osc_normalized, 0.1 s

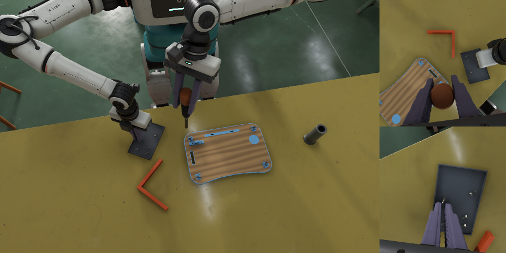R 415 -227 31, 6 -3 -100, 49 87 1, 7. L 457 -51 281, 29 -20 -94, -58 -82 0, 35. Base. Camera 806 -93 871, -43 7 -90, 16 99 0

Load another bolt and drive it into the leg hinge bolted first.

[0.001, 0.000, -0.022, 0.000, 0.000, -0.069, 0.86, 0.000, 0.000, 0.000, 0.000, 0.000, 0.000, 0.61, 0.000, 0.000, 0.000]
